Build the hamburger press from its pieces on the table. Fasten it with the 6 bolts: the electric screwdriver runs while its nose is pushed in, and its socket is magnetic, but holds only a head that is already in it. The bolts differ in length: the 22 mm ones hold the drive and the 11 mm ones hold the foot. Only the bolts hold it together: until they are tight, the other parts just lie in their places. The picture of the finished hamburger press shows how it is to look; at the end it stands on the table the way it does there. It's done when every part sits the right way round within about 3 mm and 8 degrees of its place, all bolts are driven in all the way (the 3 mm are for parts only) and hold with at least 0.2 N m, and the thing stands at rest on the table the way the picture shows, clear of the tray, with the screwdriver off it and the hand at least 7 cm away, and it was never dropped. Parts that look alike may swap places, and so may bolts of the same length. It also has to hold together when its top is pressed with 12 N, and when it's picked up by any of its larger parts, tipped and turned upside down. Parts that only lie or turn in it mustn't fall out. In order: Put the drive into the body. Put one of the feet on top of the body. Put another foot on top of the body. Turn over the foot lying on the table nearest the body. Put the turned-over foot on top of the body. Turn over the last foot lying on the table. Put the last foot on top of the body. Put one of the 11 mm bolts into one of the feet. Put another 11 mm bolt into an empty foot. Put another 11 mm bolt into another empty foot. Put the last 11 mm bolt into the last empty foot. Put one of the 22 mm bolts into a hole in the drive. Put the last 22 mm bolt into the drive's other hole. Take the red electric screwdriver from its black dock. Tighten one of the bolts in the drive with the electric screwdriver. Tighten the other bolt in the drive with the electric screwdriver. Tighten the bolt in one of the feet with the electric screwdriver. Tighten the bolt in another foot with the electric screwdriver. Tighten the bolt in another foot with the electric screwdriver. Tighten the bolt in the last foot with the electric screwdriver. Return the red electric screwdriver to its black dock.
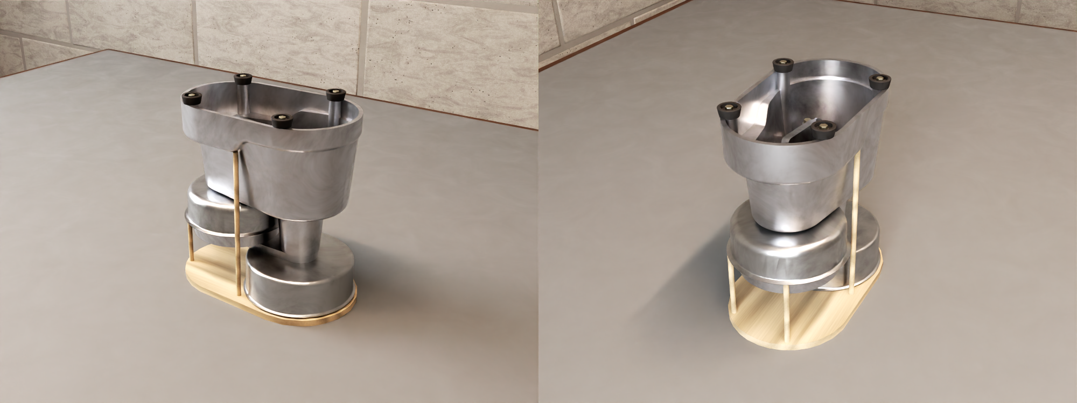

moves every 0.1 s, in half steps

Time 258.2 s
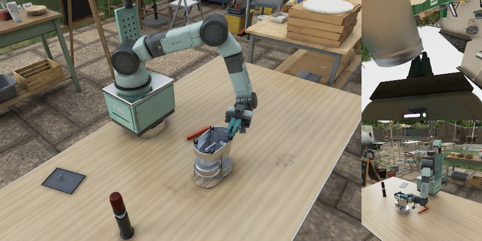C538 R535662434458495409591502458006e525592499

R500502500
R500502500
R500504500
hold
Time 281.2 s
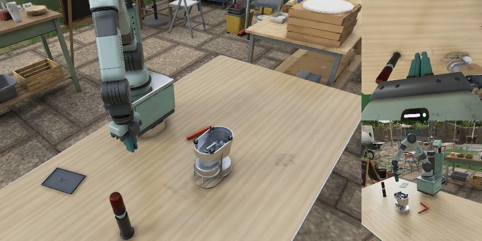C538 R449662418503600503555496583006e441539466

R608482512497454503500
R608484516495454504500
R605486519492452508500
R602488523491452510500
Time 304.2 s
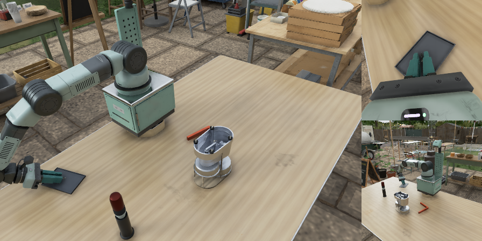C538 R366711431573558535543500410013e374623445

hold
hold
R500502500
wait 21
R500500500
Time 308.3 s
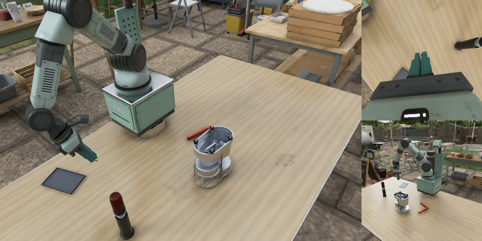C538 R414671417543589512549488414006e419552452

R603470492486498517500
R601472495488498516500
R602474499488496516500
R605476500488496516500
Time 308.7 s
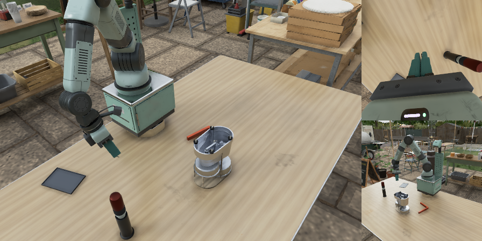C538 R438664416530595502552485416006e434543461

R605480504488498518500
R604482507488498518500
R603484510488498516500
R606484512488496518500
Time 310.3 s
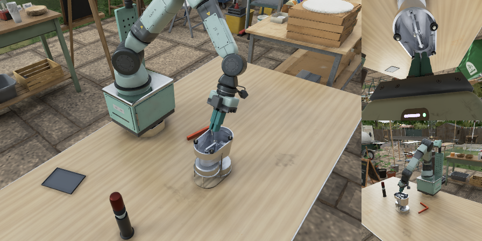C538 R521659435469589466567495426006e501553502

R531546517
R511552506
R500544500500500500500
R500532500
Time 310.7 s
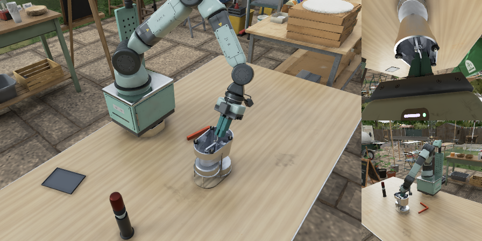C538 R525669437464586464568497426006e509561504

R500516500
hold
hold
hold
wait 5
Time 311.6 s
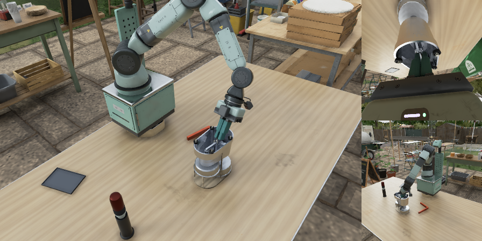C538 R525671437465586464568497426006e510563504

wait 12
R500502500
R501504502
R501506502
R502506499
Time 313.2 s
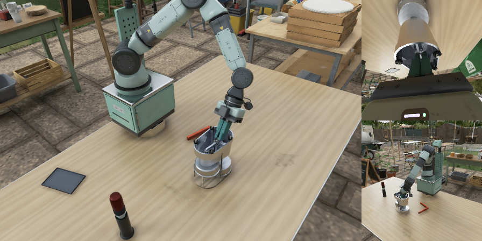C538 R525672437465586464568497426006e510563504

R502506499
R500506500
hold
R500504500
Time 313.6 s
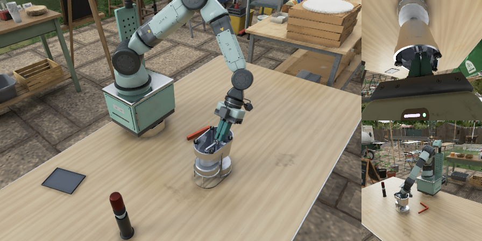C538 R525672437465586464568497426006e511564503

hold
R500504500
hold
R500504500
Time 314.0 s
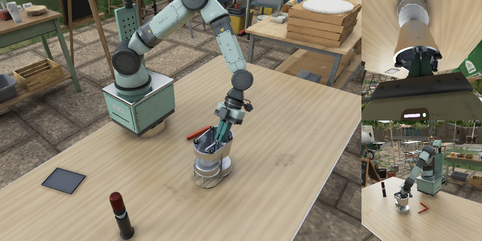C538 R525673437465586464568497426006e511564503

hold
R500502500
hold
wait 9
R500502500
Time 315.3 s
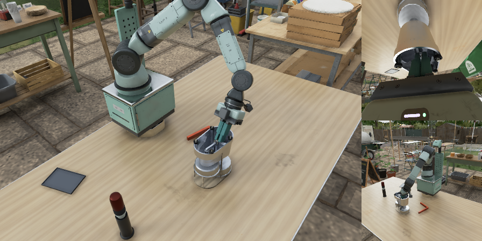C538 R525674437465586464568497426006e511564503

R500504500
R500504500
R500504500500500500514
R500502500500500500505
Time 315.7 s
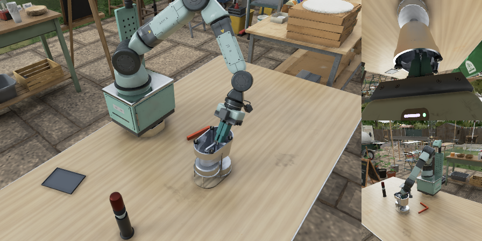C538 R525674437465586464568497426006e511565503

hold
R500500500
hold
hold
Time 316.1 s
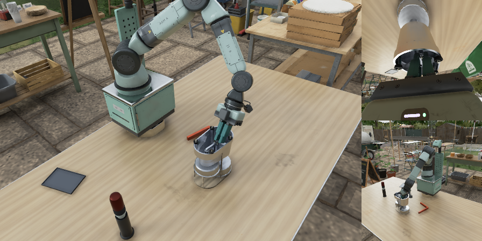C538 R525674437465586464568497426011e512565503

hold
hold
hold
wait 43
R500490500
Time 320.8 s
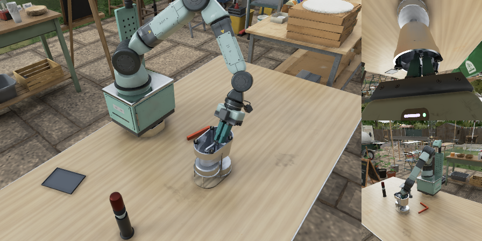C538 R525674437465586464568497426011e512565503

R500478500
R500458500
R500444500
R497442497502500499500
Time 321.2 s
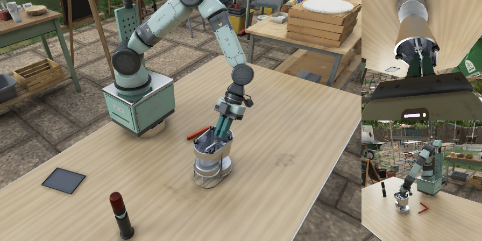C538 R525666437465586464568497427011e508560504

R489452490504498498540
R466460473507496497540
R447468458511494495540
R430474446512494493539
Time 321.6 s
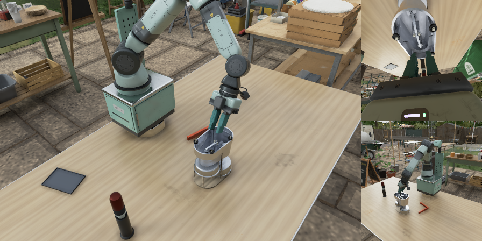C538 R519657432468589467570499428031e500552500

R423482440514492492500
R420486437514492492500
R421490439512492493500
R419490435512494493500
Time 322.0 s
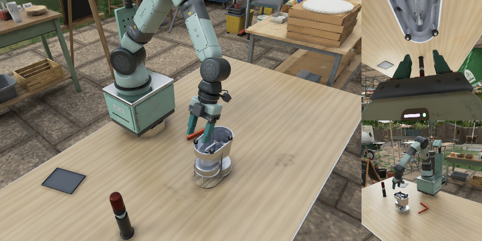C538 R505655421474593474573501432056e488546488

R422492436512494493500
R421494434509494492500
R420496437509494492500
R419498435510494493500
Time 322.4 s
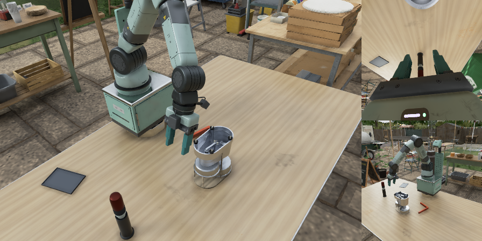C538 R488653408481596480576502435056e477544476

R420502437510492493500
R419506435509492492500
R420506437509494492500
R420508437510494493500
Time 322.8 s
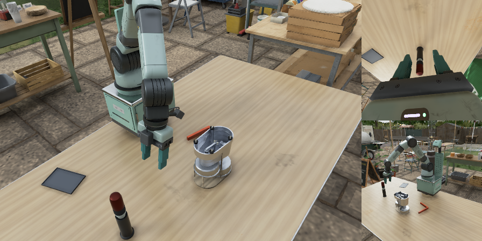C538 R471654394487598486580502440056e467546464

R422510436509492492500
R422514436511492491500
R422518436513492490500
R432524445510492489500
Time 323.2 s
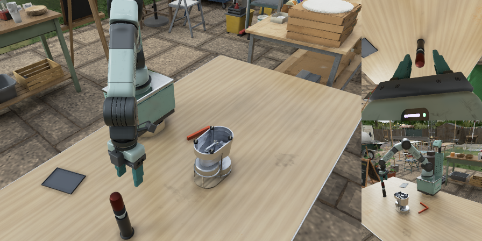C538 R452657379495600495583502445056e456553450

R439530450509492490500
R461538467506494493500
R480546485
R496554495
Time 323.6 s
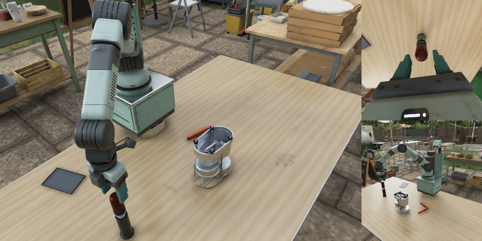C538 R443663372500600500586500448056e449561440

R499558498500500500500
R500550500
R500534500
R500522500
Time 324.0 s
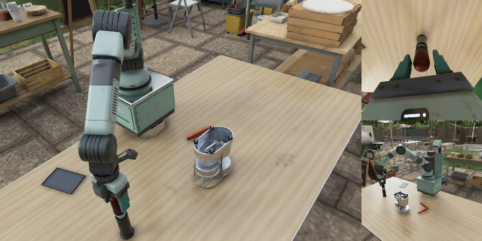C538 R443675372500600500586500449056e449567436

R500518500500500500496
R500514500
R500512500500500500492
R500508500
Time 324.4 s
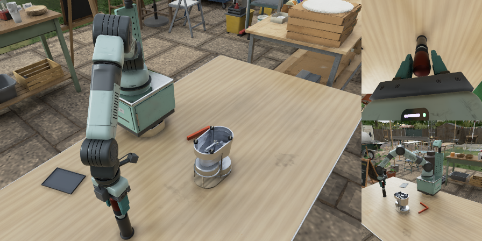C538 R443678372500600500586500449048e449568435

R500506500500500500496
R500504500
R500502500
R500502500500500500460
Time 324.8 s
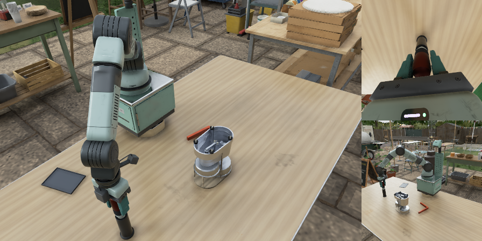C538 R443679372500600500586500449044e449569435

R500500500500500500460
R500500500500500500490
R500500500500500500490
R500500500500500500490
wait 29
R500494500
R500482500
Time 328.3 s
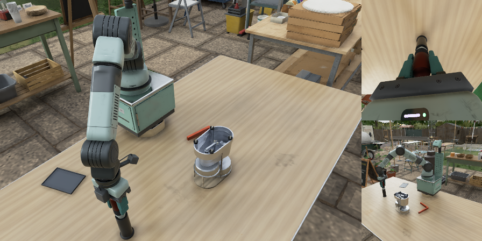C538 R443678372500600500586500449037e449569435

R500460500
R500436500
R500416500
R501400497
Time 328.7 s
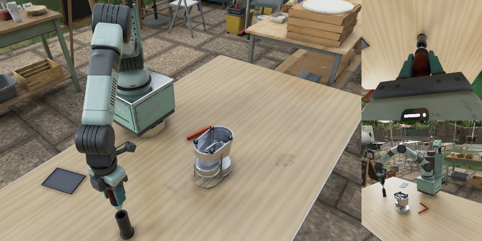C538 R443667372500600500586500449037e448563439

R502398499
R503406503
R517416514
R539424529
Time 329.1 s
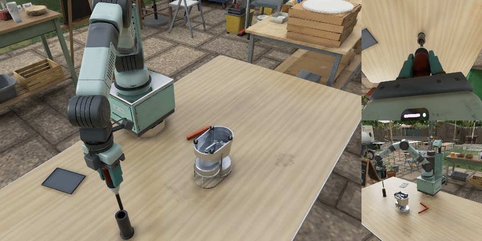C538 R445645374500600500586500449037e449554447

R557434545
R568446555
R575458561
R580462563
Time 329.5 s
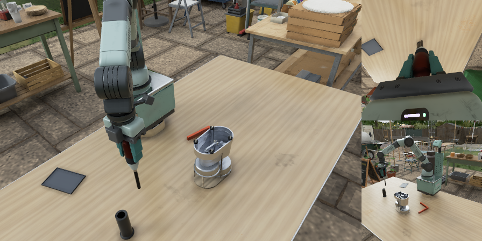C538 R460635385500600500586500449037e454545459

R578468564
R580472563
R580476563
R582480567
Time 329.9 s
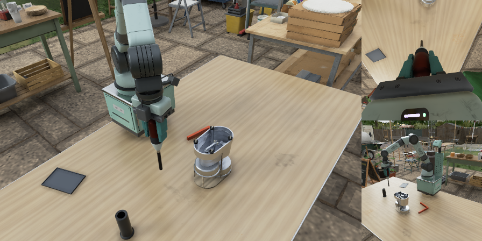C538 R477630399500600500586500448037e458540470

R582484567
R583486564
R585488563
R586490567
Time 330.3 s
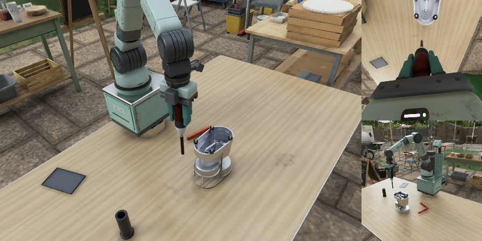C538 R495627412500600500586500448037e461537478

R584492568
R581496565
R581500565e514498518
R584506566
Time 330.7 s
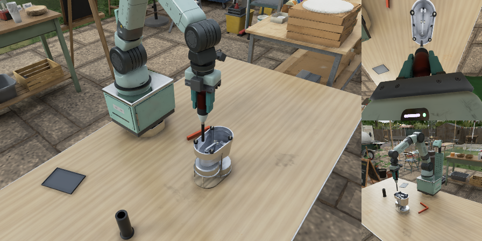C538 R512627426500600500586500448037e464536484

R575514561
R564522551
R540528531
R520534515
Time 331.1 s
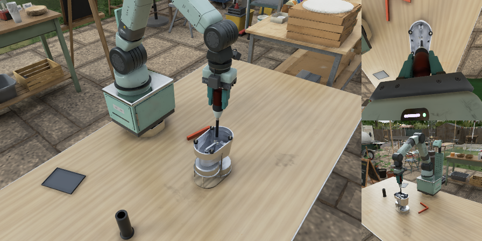C538 R523632435500600500586500449037e469537485

R506534504
R500530500
R500518500
R500506500
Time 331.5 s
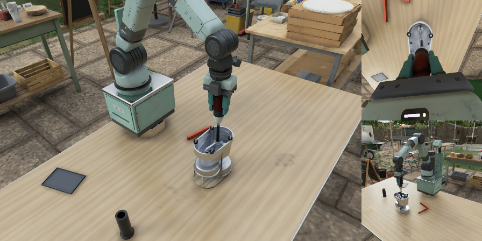C538 R524638435500600500586500448037e472539484

hold
hold
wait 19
R500502500
R500504500
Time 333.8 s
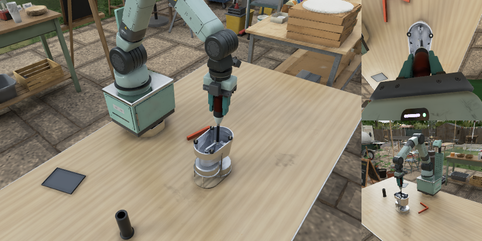C538 R524639435500600500586500448037e472539484

R500504500
R500502500
R500502500
R500502500
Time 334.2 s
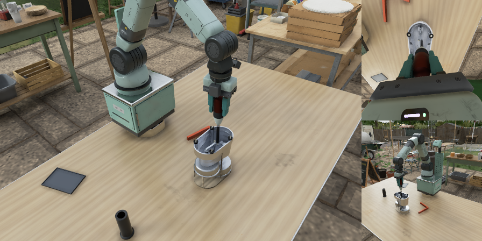C538 R524639435500600500586500448037e472539483

R500502500
hold
R500500500
R500500500
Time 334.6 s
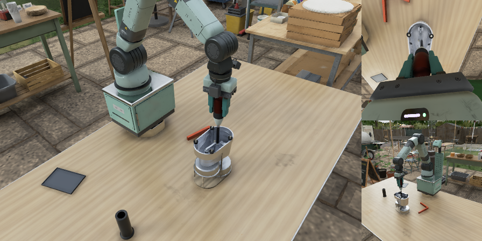C538 R524640436500600501586500449037e473539483

R500502500
hold
hold
hold
hold
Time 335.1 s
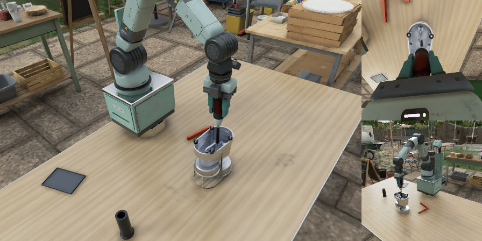C538 R524640436500600501586500448037e473539483

hold
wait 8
R500498500498500501500
hold
R500500500
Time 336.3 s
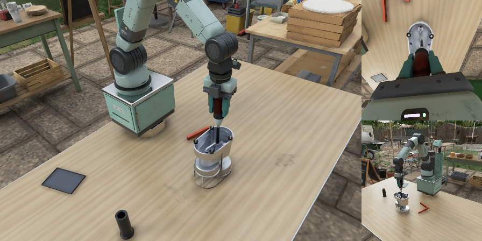C538 R524640436500600500586500448037e473539483

R498502501
R498504501
R499506498
R499508498
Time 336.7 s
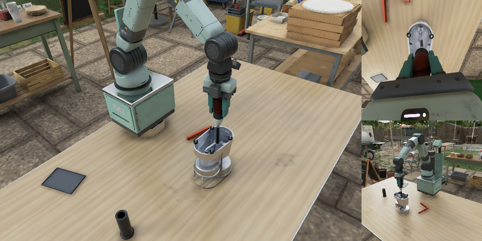C538 R524641436500600500586500449037e473539483

R500510500
R500510500
R500510500
hold
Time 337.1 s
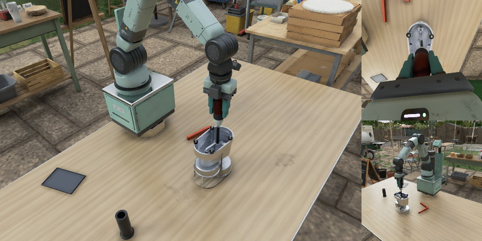C538 R524641436500600500586500449037e473539483

hold
hold
hold
hold
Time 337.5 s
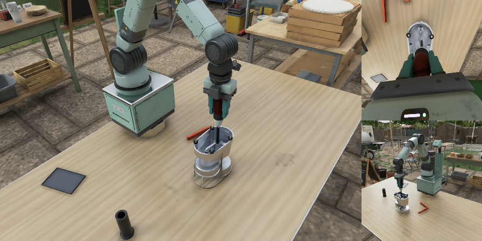C538 R524641436500600500586500449037e473539483

hold
hold
hold
hold
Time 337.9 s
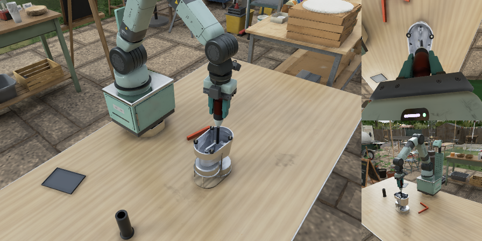C538 R524641436500600500586500449037e473539483

R499508498
hold
R498508501
hold
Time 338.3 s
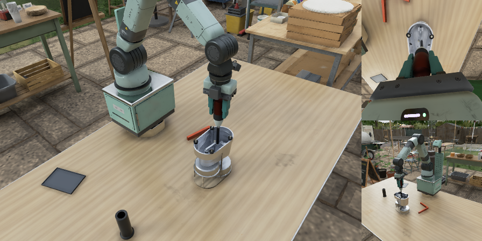C538 R524642436500600501586500449037e473540483

hold
R499508498
hold
hold
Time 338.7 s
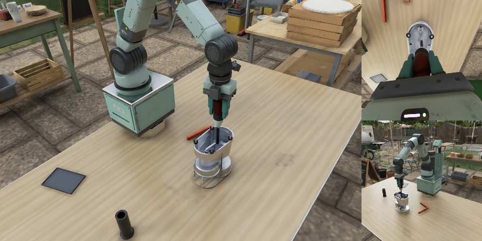C538 R524642436500600501586500449037e473540483

hold
hold
R498508501
hold
